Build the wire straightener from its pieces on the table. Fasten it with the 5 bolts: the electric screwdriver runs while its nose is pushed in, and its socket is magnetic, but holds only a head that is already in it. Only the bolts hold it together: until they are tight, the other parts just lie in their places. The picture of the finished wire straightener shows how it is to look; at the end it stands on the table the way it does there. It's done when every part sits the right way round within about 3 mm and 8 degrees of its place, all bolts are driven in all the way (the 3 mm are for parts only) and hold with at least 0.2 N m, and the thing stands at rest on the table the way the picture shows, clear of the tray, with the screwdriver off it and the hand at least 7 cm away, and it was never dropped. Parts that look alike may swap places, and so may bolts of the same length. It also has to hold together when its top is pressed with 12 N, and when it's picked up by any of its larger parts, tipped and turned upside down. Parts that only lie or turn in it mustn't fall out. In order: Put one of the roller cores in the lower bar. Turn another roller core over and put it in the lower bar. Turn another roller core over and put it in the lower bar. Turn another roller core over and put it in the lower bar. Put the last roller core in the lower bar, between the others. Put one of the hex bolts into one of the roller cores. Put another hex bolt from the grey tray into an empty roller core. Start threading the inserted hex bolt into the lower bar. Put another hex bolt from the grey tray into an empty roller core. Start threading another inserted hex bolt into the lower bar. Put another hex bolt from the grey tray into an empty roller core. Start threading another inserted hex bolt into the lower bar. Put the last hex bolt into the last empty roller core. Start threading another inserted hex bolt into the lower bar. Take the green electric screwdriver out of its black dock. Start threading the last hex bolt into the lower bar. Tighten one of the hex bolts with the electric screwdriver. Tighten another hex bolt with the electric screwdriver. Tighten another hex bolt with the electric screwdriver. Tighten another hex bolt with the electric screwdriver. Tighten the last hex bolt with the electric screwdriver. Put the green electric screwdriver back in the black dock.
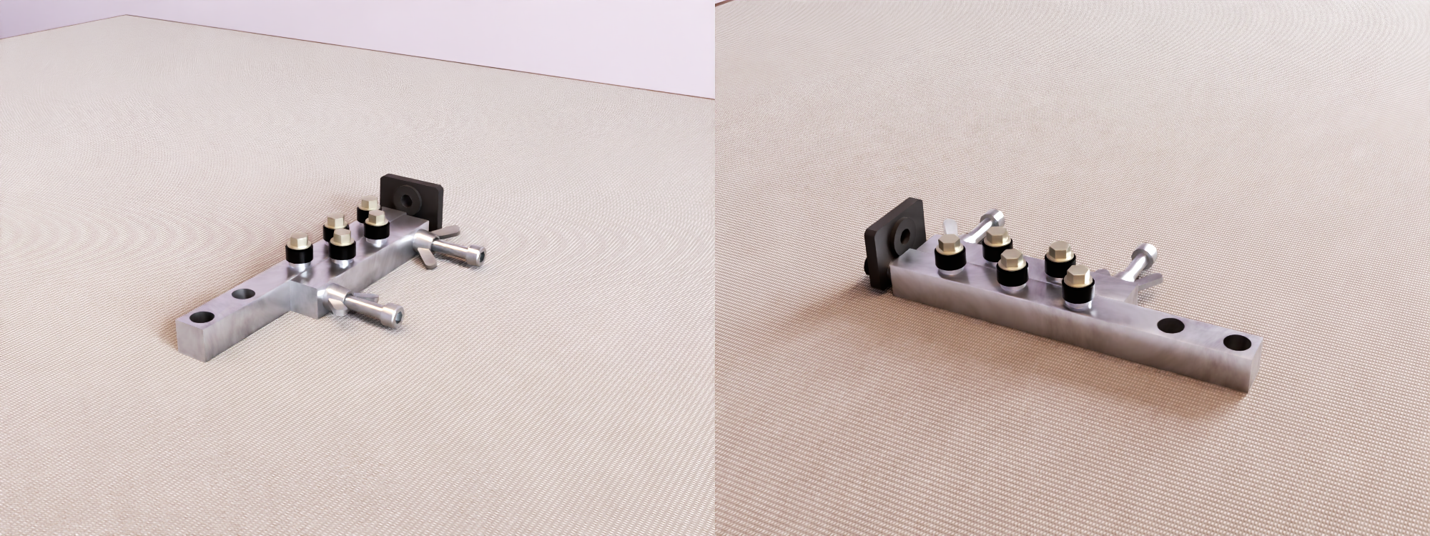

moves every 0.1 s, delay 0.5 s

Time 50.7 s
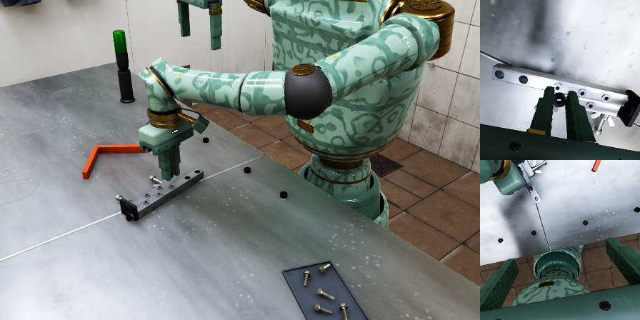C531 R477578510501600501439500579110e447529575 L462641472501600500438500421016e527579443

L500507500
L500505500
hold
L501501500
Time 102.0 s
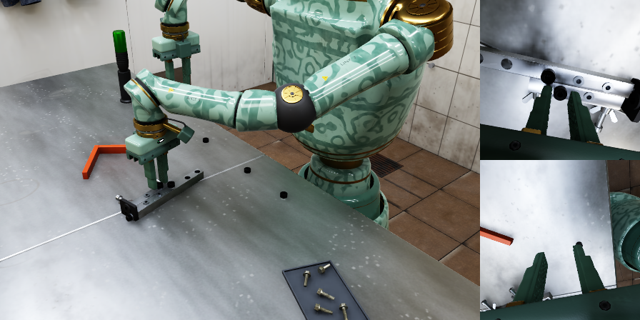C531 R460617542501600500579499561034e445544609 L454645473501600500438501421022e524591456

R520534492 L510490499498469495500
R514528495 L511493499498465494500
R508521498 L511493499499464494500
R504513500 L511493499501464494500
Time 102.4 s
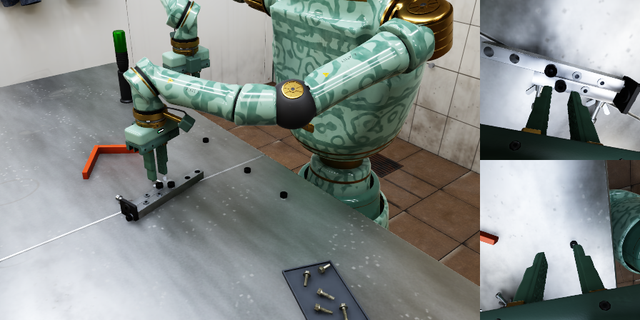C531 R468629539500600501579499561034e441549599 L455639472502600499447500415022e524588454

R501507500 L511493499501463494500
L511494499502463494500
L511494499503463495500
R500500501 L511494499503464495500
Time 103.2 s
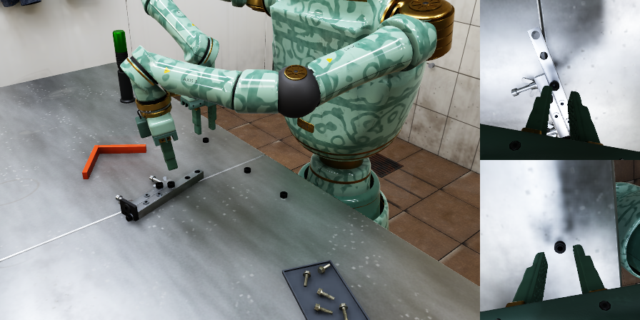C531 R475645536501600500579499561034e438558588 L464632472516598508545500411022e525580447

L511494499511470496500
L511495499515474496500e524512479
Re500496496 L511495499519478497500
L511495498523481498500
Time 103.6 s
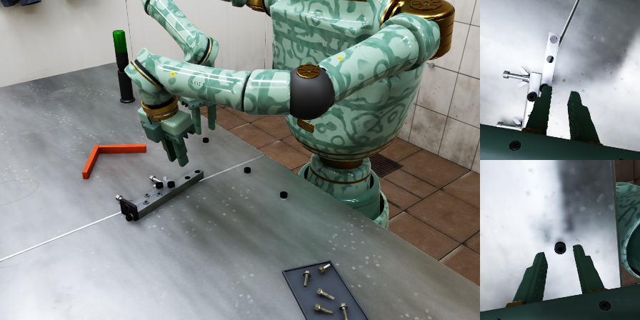C531 R475645536501600500579500561034e438558589 L468630472513597522585500447022e531578438

L511495498524483499500
L512495499524484501500
L512495499524485503504
L512496499524484504500
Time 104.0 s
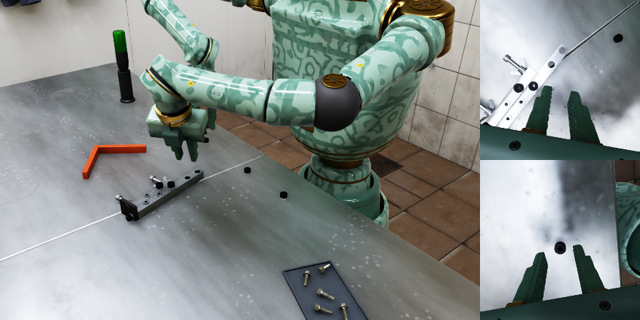C531 R475645536501600500579499561034e438558588 L472627471505590543599500487022e541582429

L512496499524484506500
L512495499524484507500
L512494500523484508500
L512494500522484510500
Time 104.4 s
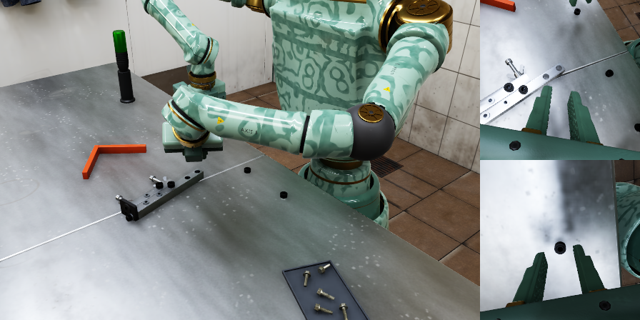C531 R475645536501600500579499561034e438557588 L477625471490570571599500513022e556592422

L510495501521484511500
L507496503518486511500
L503497506514489510500
L498497511510492507500
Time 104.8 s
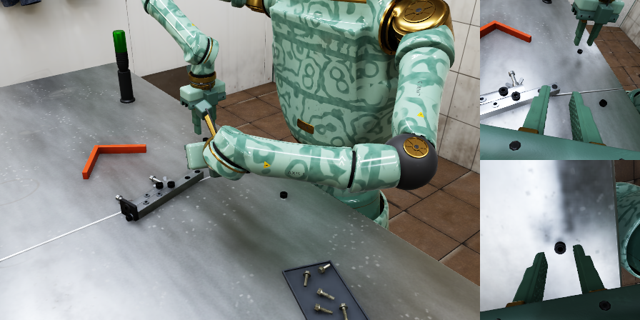C531 R475645536501600500579499561034e438557588 L483623470463536586592499540026e575604422

L494498513506495504500
L493499511
L494499507
hold
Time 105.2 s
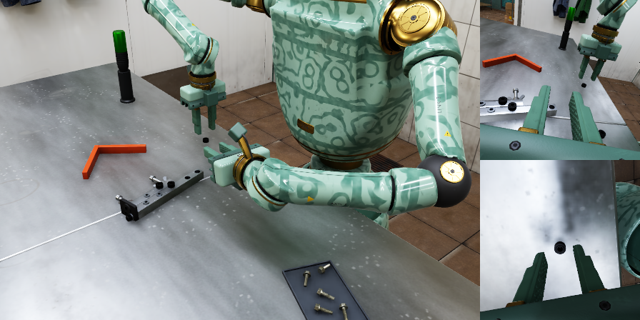C531 R475645536501600500579499561034e438557588 L486621470444509582583500556026e590616428

hold
hold
hold
hold
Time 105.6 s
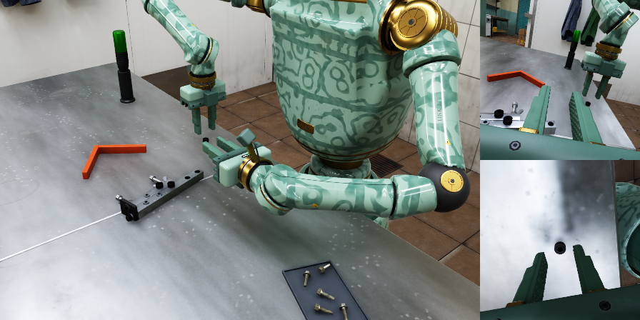C531 R475645536501600500579499561034e438557588 L483621475439500579579500561026e589619431

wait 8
R501500500
R501502499
R501505499500499500492
R500509500
R500511500
R501511500
R501509500
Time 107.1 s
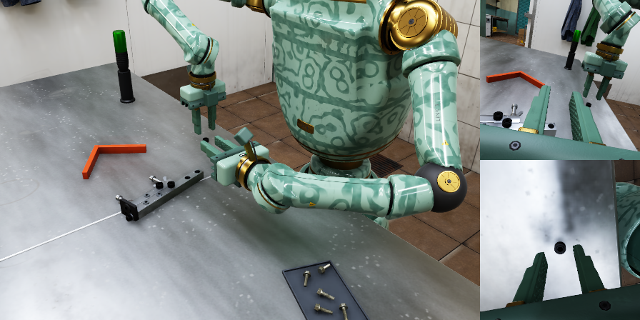C531 R475646536501600500579500561034e438558588 L483620475439500579579500561026e589619431

R501505500
R501503500
hold
hold
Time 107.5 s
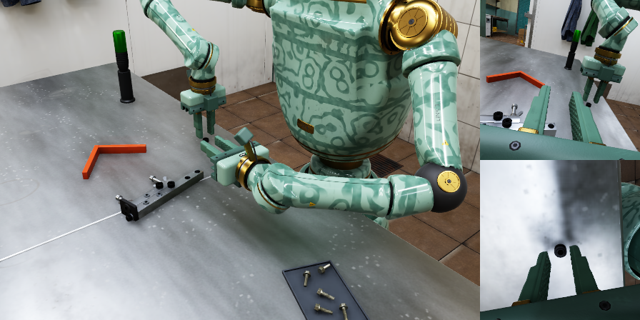C531 R475650535501600500579499562026e438561586 L483620475439501579579500561026e589619431

R500499500500500500485
hold
hold
hold
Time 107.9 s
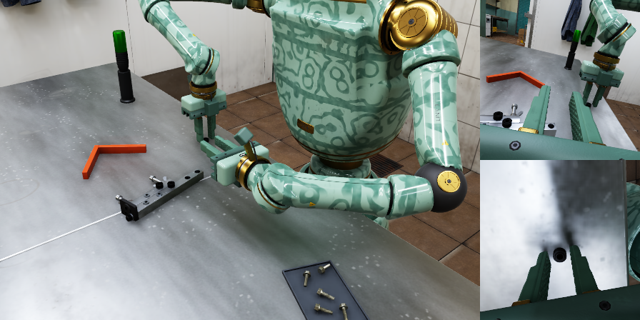C531 R476652535501600500579499562026e438562585 L483620475439500579579500561026e589619431

hold
hold
hold
hold
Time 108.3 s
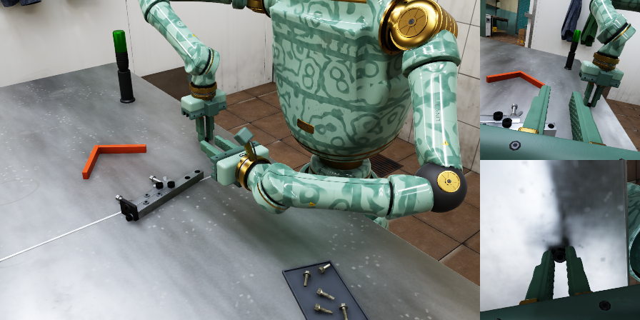C531 R476652535501600500579499562016e438562585 L483620475439500579579500561026e589619431

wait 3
R500499500
R500496500
R500492500
R501487500
R501482497498500498500
R500479492494501496500
R500480487490500492500
R500483481486500489500
R499485476482500486500 L500500501
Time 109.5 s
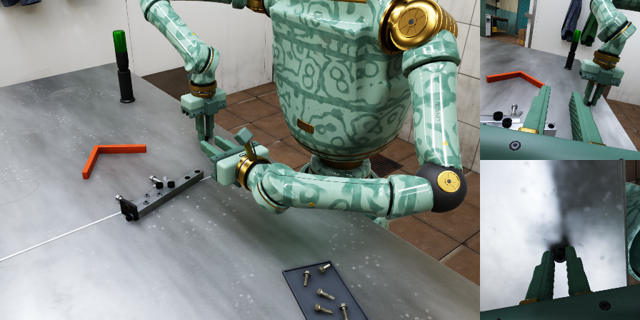C531 R476650535501600500579499562016e438560586 L483620475439500579579500561026e589619431

R500485473480500484500
R500485472479500484500
R500485472478500484500
R499486472478500484500
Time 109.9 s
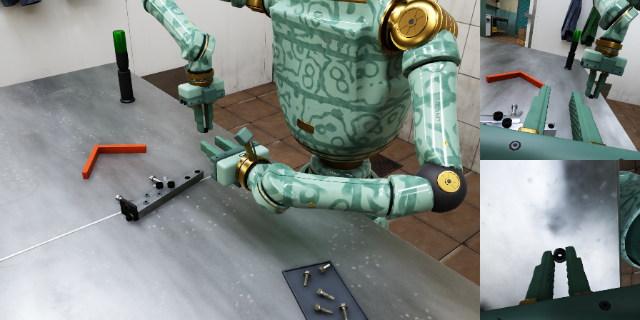C531 R476641531509599489579499562016e439559596 L483620475439500579579500561026e589619431

R499486471478501484500
R499487471478501484500
R498488472479500484500
R498488472479500484500
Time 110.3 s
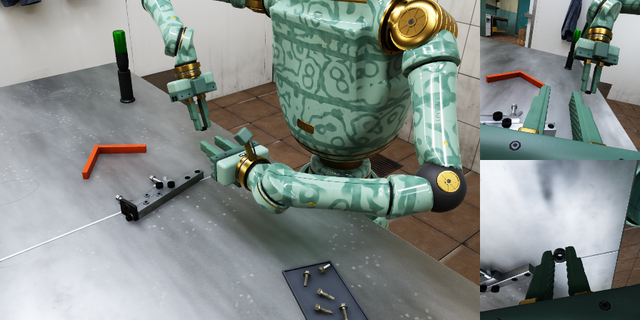C531 R476635519531588463578499562016e441565607 L483621475439500579579500561026e589619431

R499488472478501483500
R499489472478501483500
R500489472479500484500
R502490472480501485500
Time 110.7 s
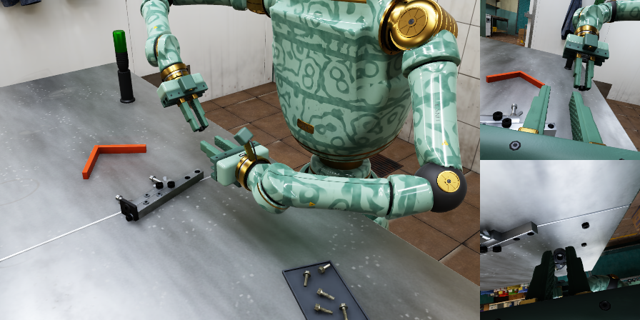C531 R475629507549562439578500562016e443574609 L483621475439501579579500561026e589619431

R505492473484501488500e511535479
R509494475488501491500
R512496478493500495500
R512498483497500497500
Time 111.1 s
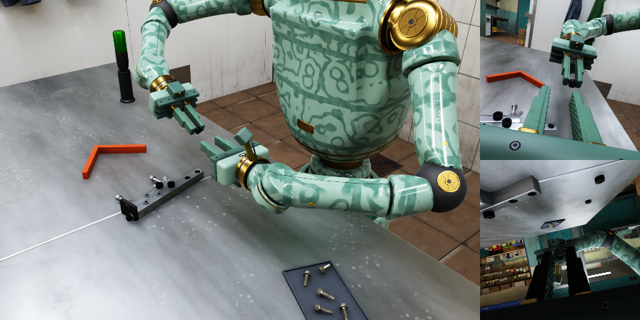C531 R474624494560528425578500562016e446592605 L483621475439501579579500561026e589619431

R508499489
R505499494
R503499498
hold
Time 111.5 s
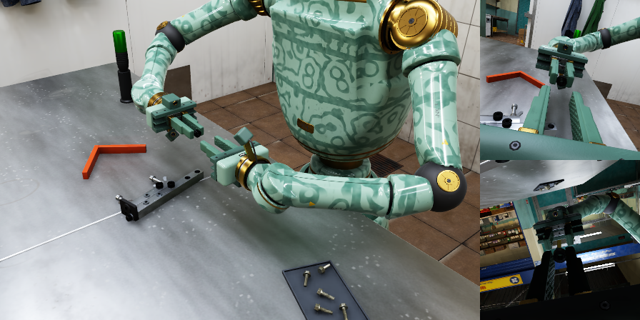C531 R477621483562502421579500562016e450604596 L483621475439501579579500561026e589619432

hold
hold
hold
hold
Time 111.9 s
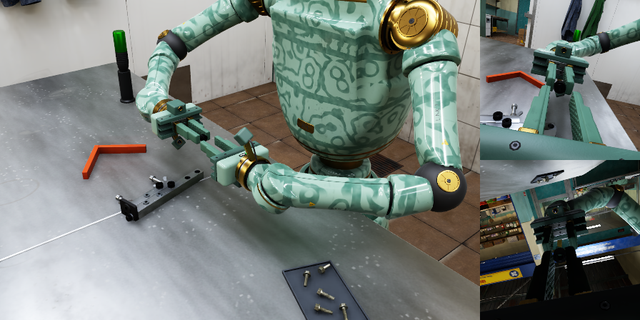C531 R480620479562500421579500562016e450605593 L483621475439500579579500561026e589619432

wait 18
L500499501
L499498502
L498497504500501501500
L496497506
L495497507500500500500
L496497507
L497498506
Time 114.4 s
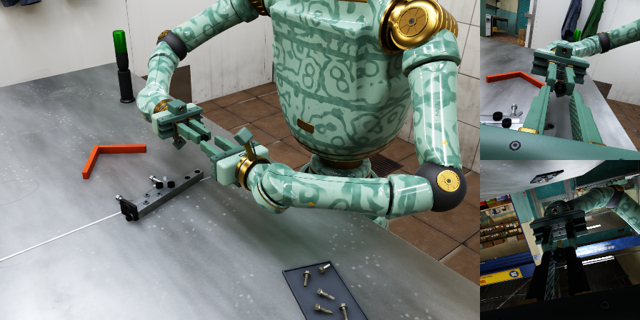C531 R480620479562500421579500562016e450605593 L482620476439500579579500561026e589619432

L498499504
hold
hold
R501500500 L500500500500500500485
